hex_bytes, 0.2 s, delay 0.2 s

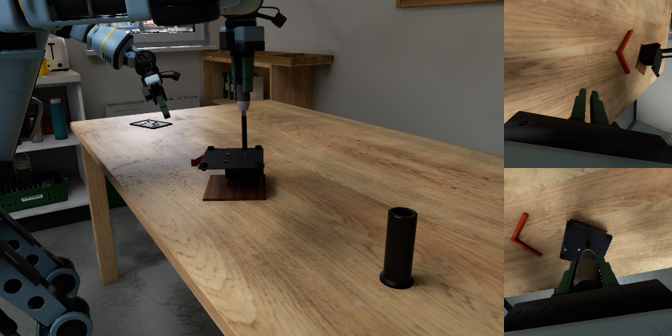R -22 117 930, 0 100 0, 49 0 -87, 35. L -292 263 1406, 38 75 -54, 3 -59 -80, 10. Base. Camera 356, -1 31 95, 100 2 0

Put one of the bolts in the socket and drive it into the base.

800800800800800800FFF7DC5ED7059937B35F1E91800800800
